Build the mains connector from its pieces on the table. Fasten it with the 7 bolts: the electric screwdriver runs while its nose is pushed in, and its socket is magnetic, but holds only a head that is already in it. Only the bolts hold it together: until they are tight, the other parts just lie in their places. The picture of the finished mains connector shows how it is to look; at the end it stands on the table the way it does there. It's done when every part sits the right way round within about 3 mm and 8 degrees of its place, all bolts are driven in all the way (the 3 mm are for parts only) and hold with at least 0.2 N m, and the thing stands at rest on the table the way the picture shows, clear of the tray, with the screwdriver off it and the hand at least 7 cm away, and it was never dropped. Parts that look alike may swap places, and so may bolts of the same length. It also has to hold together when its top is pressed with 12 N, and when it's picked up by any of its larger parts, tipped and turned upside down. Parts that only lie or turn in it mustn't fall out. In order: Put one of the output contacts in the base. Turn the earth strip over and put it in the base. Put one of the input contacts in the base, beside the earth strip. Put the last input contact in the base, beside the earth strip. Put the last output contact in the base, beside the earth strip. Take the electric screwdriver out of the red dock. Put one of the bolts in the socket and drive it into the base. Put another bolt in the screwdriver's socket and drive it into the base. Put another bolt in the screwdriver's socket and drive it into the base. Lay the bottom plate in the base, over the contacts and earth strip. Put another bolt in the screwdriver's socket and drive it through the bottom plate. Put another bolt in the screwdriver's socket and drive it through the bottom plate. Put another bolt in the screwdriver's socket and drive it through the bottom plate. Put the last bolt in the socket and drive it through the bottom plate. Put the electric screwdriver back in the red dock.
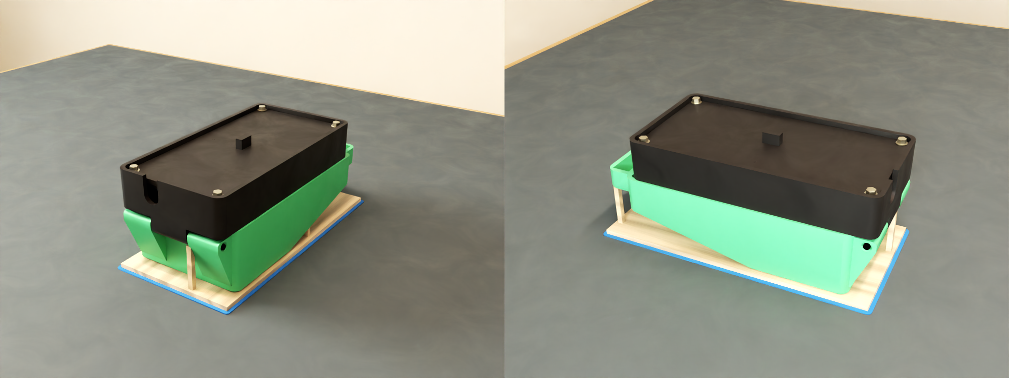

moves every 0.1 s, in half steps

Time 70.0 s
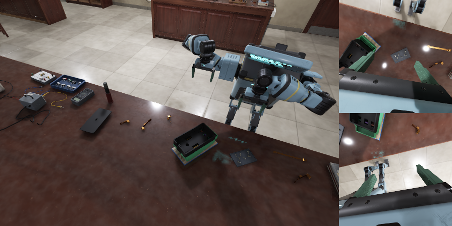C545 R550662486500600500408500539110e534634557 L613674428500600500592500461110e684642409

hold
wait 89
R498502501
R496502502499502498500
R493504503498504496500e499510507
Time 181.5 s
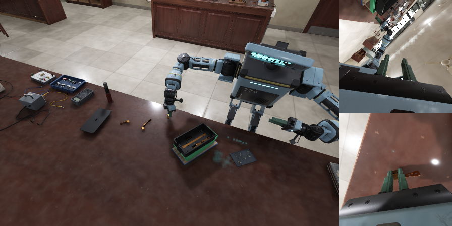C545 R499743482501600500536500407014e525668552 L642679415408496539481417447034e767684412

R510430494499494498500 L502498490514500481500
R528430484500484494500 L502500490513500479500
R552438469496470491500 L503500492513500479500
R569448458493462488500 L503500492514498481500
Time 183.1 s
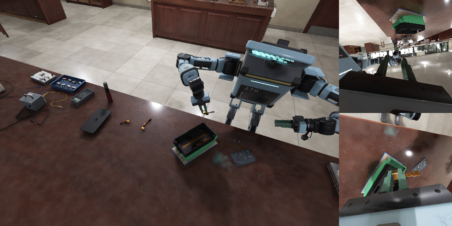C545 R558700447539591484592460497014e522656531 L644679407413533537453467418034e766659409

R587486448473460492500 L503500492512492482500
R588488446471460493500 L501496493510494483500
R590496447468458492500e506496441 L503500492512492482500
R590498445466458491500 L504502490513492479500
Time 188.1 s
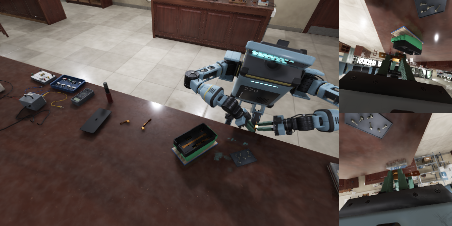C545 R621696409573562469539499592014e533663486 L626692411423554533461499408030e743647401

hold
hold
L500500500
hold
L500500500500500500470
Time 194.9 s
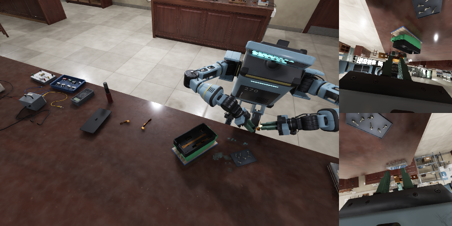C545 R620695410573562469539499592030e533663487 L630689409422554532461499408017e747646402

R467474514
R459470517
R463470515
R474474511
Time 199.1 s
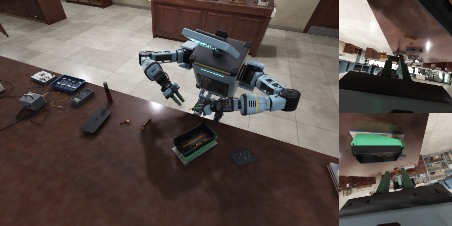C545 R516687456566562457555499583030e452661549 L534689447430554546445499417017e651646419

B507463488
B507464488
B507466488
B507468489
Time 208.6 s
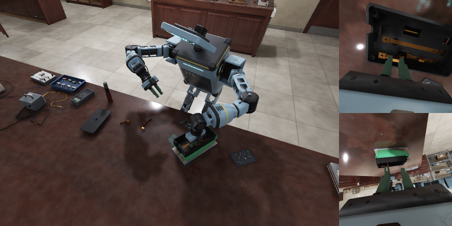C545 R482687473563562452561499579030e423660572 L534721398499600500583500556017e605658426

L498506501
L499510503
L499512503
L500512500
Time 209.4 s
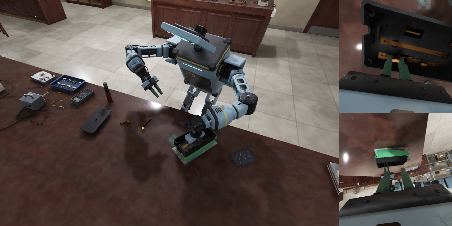C545 R482687473563562452561499579030e423660572 L533726398499600500583500556017e605660426

L500510500
L500510500
L500510500
L500510500
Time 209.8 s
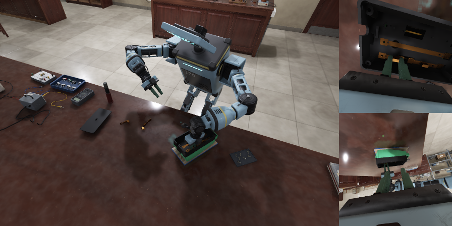C545 R482687473563562452561499579030e423660572 L533728398499600500583501556017e605661426

L500510500
hold
hold
hold
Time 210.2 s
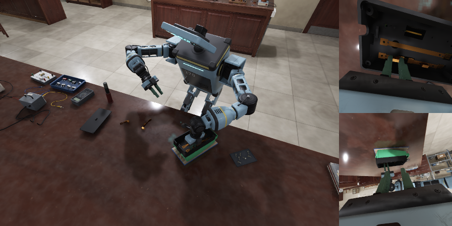C545 R482687473563562452561499579030e423660572 L533728398499600500583501556017e605661426

hold
L500504500502498499500
L500502500500494500500
L500500500500500500500
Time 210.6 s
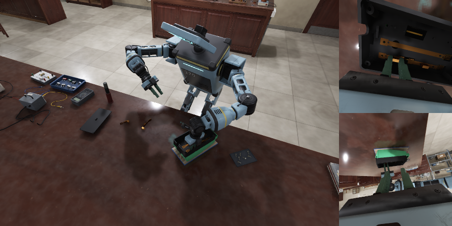C545 R482687473563562452561499579030e423660572 L533728398499600500582500557017e604661426

L500500500500508500500
L501500502500508500500
L501500502500500500500
L501500502500496500500
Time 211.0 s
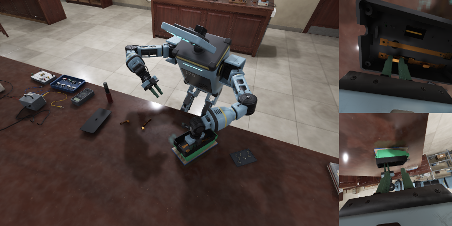C545 R482687473563562452561499579030e423660572 L533728398499600500583501555017e605661426

L500500500502492499500
L500500500502498499500
L500500500500508500500
hold
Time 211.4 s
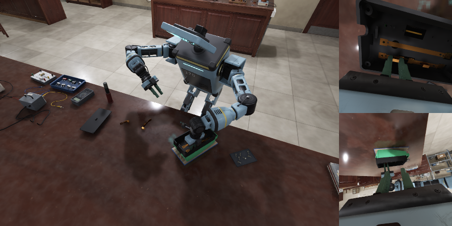C545 R482687473563562452561499579030e423660572 L533728398499600501584500554017e604661426

L498500501500500500500
L499500498500496500500
L499500498500492500500
L499500498500496500500
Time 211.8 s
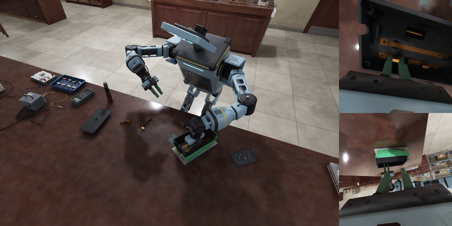C545 R482687473563562452561499579030e423660572 L533728398499600501582500557017e604661426

L498500501500508500500
hold
L498500501500502500500
L498500501500496500500
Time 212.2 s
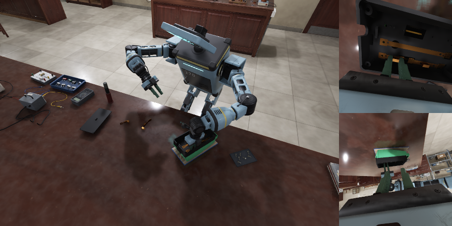C545 R482687473563562452561499579030e423660572 L533728398500600501584500555017e604661426

L500498500500492500500
hold
L500500500498502501500
L500502500498504501500
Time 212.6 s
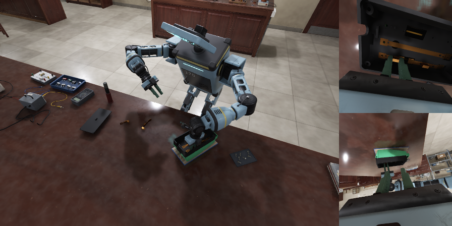C545 R482687473563562452561499579030e423660572 L533728398500600500583500556017e604661426

L500506500
hold
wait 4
L500506500502500499515
L500504500502500499509
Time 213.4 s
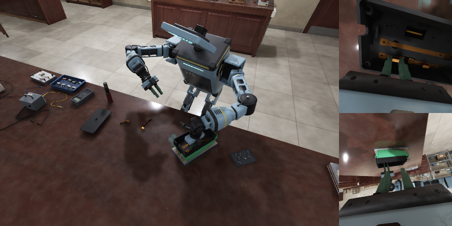C545 R482687473563562452561499579030e423660572 L533729398500600501583500556025e604662426

L498500501
hold
L500498500
hold
hold
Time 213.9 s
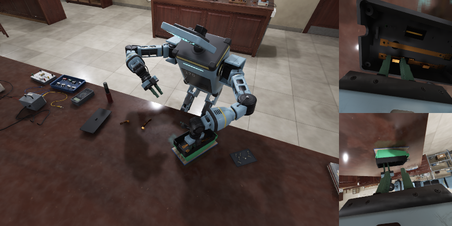C545 R482687473563562452561499579030e423660572 L533729398500600501583500556026e604662426

hold
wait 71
R497502499501500502510
R484510498506502504500 L500496500
R466522497512504508500 L500486500
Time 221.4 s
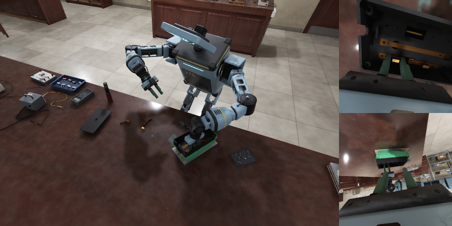C545 R481688473561563453562499579040e423660572 L533728398500600501583500556026e604662426

R441540494521508515500 L500470500
R423552493528512521500 L500456500
R416554492531512522500 L500438500
R416556490530512524500 L498430501e503464503
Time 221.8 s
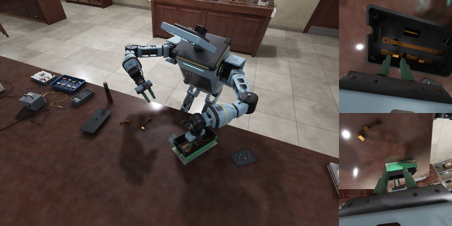C545 R466698472549579463568492573040e424658568 L533719398500600501583500556026e605658426

R412560487531514526500e512484460 L498442501
R408562489531516526500 L500462500500500500500
R406558487529516529500
R406560487528516530500 L500496500
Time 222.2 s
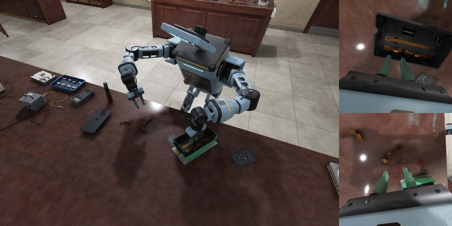C545 R446711470529593478577491563040e427656558 L533710398499600501583500556026e605653427

R406558487526518530500 L500500500
R408560489526518530500
R420560490522514527500
R438560491518512523500
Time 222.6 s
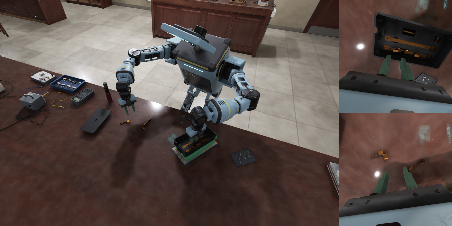C545 R426724467508600495585496552040e433658546 L533710398499600501583500556026e605653427

R458564494511508515500
R479564496504504509500
R493550499
R498532501e506510493
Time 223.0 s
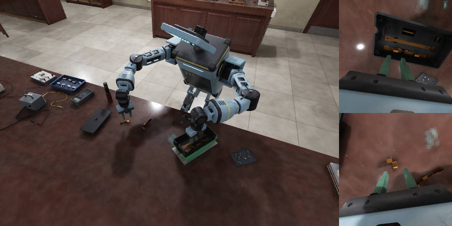C545 R420736467500600500587500548040e436664540 L533710398499600501583500556026e605653427

R500516500500500500500
hold
R503506501
hold
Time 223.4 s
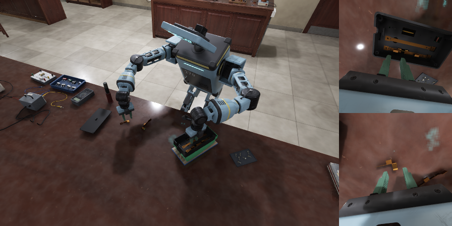C545 R420739467500600500587500548040e437665540 L533710398499600501583500556026e605652427

hold
hold
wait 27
R500502500500500500496
R500508500
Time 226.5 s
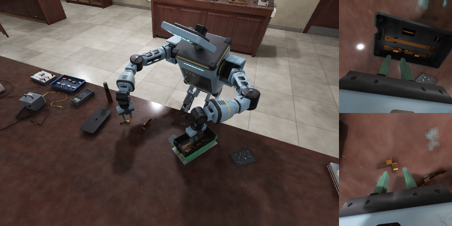C545 R420739467500600500587500548036e437664540 L533710398499600501583500556026e605652427

R500516500500500500496
R499524498500502500496
R499530498500502500495
R500530500
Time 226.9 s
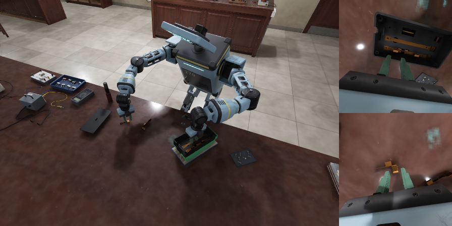C545 R420744466500600500588500548030e437667539 L533710398499600501583500556026e605652427

R501526502
R500520500
R500514500
R500506500
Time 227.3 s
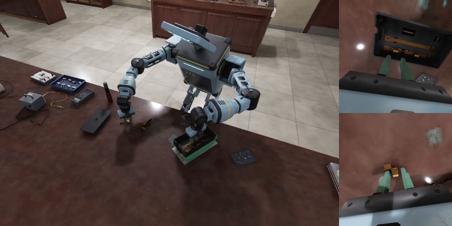C545 R420748467500600500588500548030e438670538 L533710398499600501583500556026e605652427

hold
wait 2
R500500500500500500496
hold
R500500500500500500496
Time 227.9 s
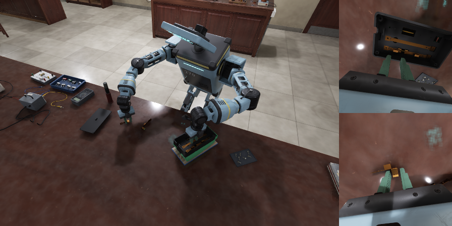C545 R420748467500600500588500548026e438670538 L533710398499600501583500556026e605652427

hold
R500500500500500500496
hold
R500500500500500500496
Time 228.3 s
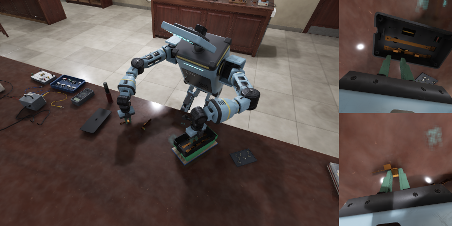C545 R420748467500600500588500548018e438670538 L533710398499600501583500556026e605652427

hold
R500500500500500500496
hold
hold
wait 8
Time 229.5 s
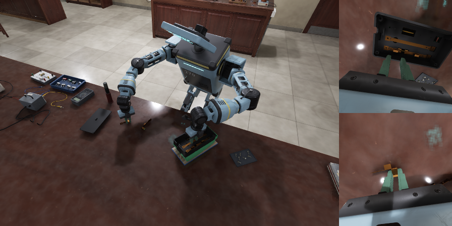C545 R420748467500600500588500548014e438670538 L533710398499600501583500556026e605652427

R500496500 L499498503501500502508
R500490500 L496494510502496504500
R500478500 L494488522500492506500
R500460500 L491480534502490510500
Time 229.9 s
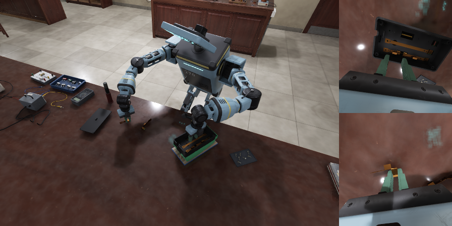C545 R420745467500600500588500548014e438669539 L532708401496600501581503559034e606652427

R502444499500502500500 L485474543504486514500
R506434500499506498500 L483472548504484516500
R515434500499516492500 L485472552506482515500
R535444501499530483500 L483472553506482515500
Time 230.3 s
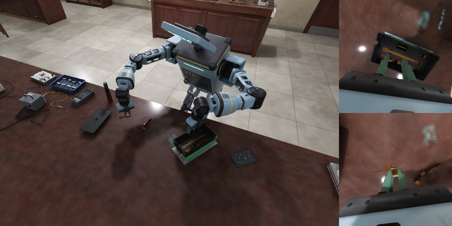C545 R423731466504600498592497539014e436662541 L529702412484599504572509569034e612650427

R548458501501542476500 L483474553506484515500
R556468500502548473500 L483472553509484516500
R558472498504550472500 L485470552509482516500
R556476498505550472500 L483468553509482516500
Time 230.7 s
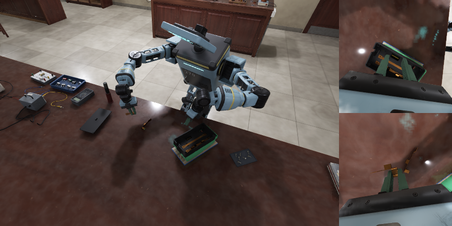C545 R435724466523597495597477504014e434660544 L525696424472596506561513578034e616650428

R558476498507550471500e494494511 L483468553509484516500
R561474496511550469500 L485472552511486515500
R564472497513550469500 L485472552511486515500
R563476500515548468500 L485472552511484515500
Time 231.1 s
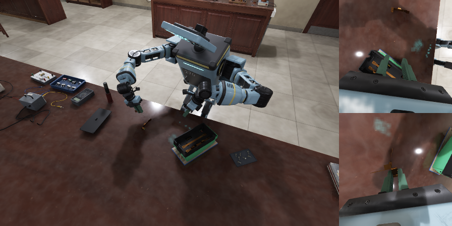C545 R449718465542590491584458467014e433659546 L522689435461591509550513586034e620649428

R558476499519548468500 L483468553511484515500
R559474501523546467500 L483470553511484515500
R561470500525546466500 L484470550512484514500
R559470501525544466500 L484470550512486514500
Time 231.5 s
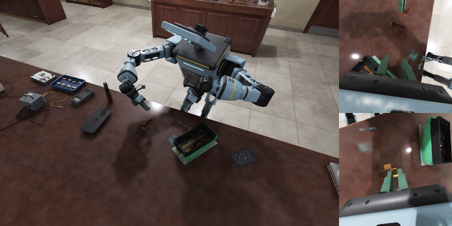C545 R462712465560579487554449433014e431660549 L518683447450586511538510592034e621648429

R558470499525540466500e495498509 L484472550512486514500
R556472498527536467500 L483470553512486514500
R556472498531536465500 L483470553512486514500e499486503
R558470499535536464500 L483474553514488514500
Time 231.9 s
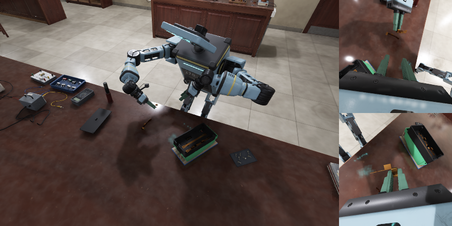C545 R474706465574565484519456412014e430660550 L515676458440579513527505596034e621645429

R558470499537534463500 L483482546514490512500
R558468499537530463500 L478498535508492510500
R556472500537528465500 L473518522504496505500
R552470500537526465500 L467534514
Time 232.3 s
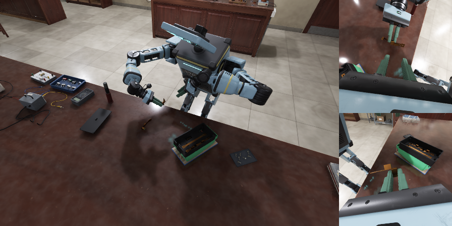C545 R487699465586548481489482402014e430662551 L510677465435574514522500598034e617645429

R546472500534520468500e500502500 L464542508e463506494
R532482499525514477500 L464540508
R519490499514508488500 L470532506
R509496501 L480526504
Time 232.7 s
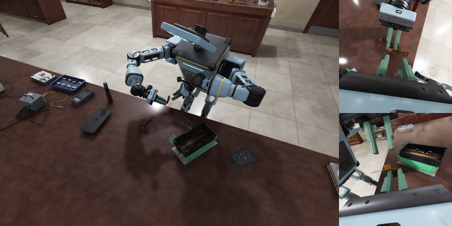C545 R493696465590538480478500402014e430663551 L503685467435575515522500598034e609647428

L487516501
L494506500
hold
hold
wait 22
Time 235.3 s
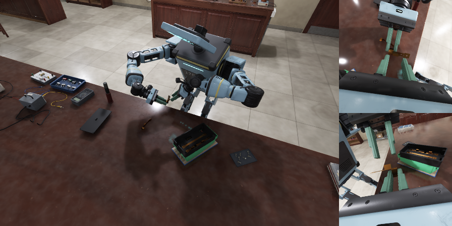C545 R493696465590538480478500402014e430663551 L501687467435574514522500598034e607648427

L500500500500498500496
L498502501
L494506502
L488510503
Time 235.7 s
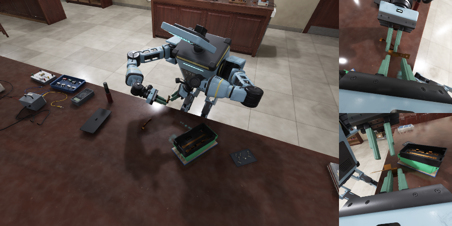C545 R493696465590538480478500402014e430663551 L501688467435574514521500598030e607648427

L484514502
L482514503
L484514504
L487510501
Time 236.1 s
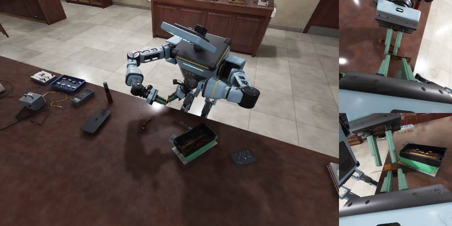C545 R493696465590538480478500402014e430663551 L497691468435575514521500598030e603649427

L491508499
hold
hold
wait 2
L500500500500500500470
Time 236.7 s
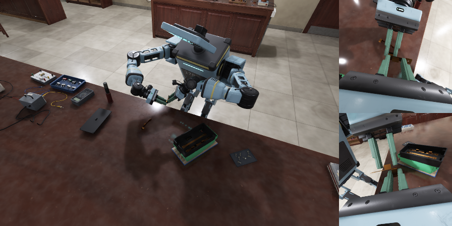C545 R493696465590538480478500402014e430663551 L496691468435574514521500598030e601650427

hold
hold
hold
hold
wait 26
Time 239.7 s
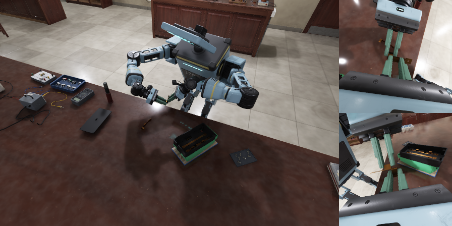C545 R493696465590538480478500402014e430663551 L496691468435574514521500598017e601650427

R500500500500500500516
hold
hold
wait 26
R496498500 L504494498
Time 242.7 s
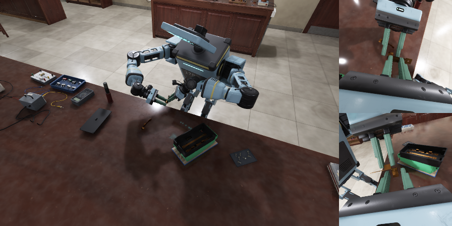C545 R493696465590538480478500402030e430663551 L496691468435575514521500598017e601650427

R490496502 L512488497
R478490505 L518484492503496497500
R468486507 L522484484508490492500
R458484509 L521492472518478486500e520488502
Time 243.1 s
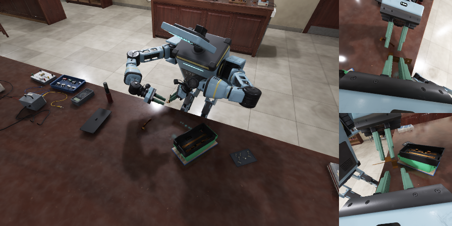C545 R489694466590538480478500402030e429662552 L500688466436576514518497598017e605649427

R452482509e494492516 L521504463526464480500
R460484508 L521516457529456477500
R472484505 L519518453529452475500
R486500504 L520526455530448474500
